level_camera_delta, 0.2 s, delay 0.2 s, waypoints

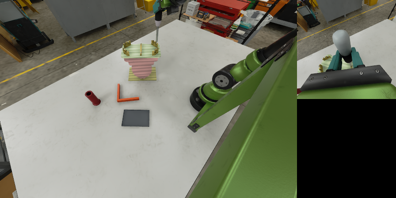R 49 169 574, -36 52 77, 91 0 42, 32. Camera 1291, 0 86 51, 100 0 0

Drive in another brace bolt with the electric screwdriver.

R501501499500500500490
